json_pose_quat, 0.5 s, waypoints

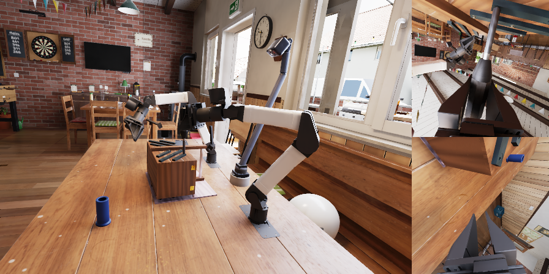R 514 -218 177, 43 60 -67, 6 72 69, 22. L 316 53 296, 70 -68 -22, 69 72 -2, 34. Camera 474 923 483, -28 -93 -24, -96 27 7
{"right": {"position": [0.514, -0.218, 0.177], "rotation": [0.194, 0.111, 0.908, 0.354], "gripper": 0.022}, "left": {"position": [0.316, 0.053, 0.296], "rotation": [0.578, 0.285, 0.726, -0.241], "gripper": 0.034}}

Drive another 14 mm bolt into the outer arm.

{"right": {"position": [0.503, -0.323, 0.147], "rotation": [0.204, 0.123, 0.934, 0.266]}, "left": {"rotation": [0.578, 0.284, 0.726, -0.240], "gripper": 0.023}}
